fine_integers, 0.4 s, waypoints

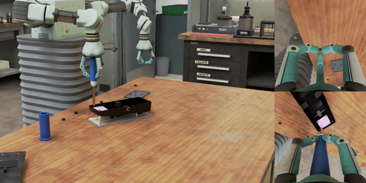R 504 -383 206, 1 4 -100, -4 -100 -4, 21, tips 0 -14 146, 15 6 146, -22 12 146. L 380 344 120, 0 0 -100, 94 34 0, 12, tips 0 14 133, 12 -7 133, -12 -7 133. Base. Camera 1430 -1774 576, -44 86 -26, 89 46 0
50433,-38303,20584,-31006,556,-133,2115,0,-1424,14576,1521,613,14578,-2210,1187,14566,37982,34371,11997,-18027,-25720,47,1188,0,1403,13262,1211,-696,13273,-1192,-699,13263,0,0,0

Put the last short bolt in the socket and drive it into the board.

50418,-38287,20045,-30956,554,-224,667,-200,576,13376,-1776,-599,12078,1188,-511,12071,37976,34383,11994,-18027,-25721,51,1187,0,1414,13228,1216,-703,13266,-1208,-657,13280,4,-5,-3
